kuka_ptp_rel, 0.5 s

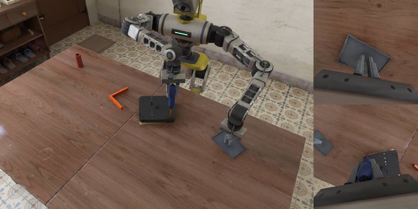R joints 109 -1 -101 76 -80 75 -131, 478 95 971, 23 11 -97, 44 -90 0, 30. L joints 76 58 -88 72 -94 78 -2, 497 413 791, 0 0 -100, -27 -96 0, 11. Torso joints 349. Base. Camera 1298 362 1748, -66 -28 -70, -40 92 1

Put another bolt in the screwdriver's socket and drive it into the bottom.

R: GRIP(0.1)
L: PTP_REL {A1 0.14, A2 -0.80, A3 0.47, A4 -1.56, A5 0.00, A6 0.70, A7 -43.22}
L: GRIP(14.4)
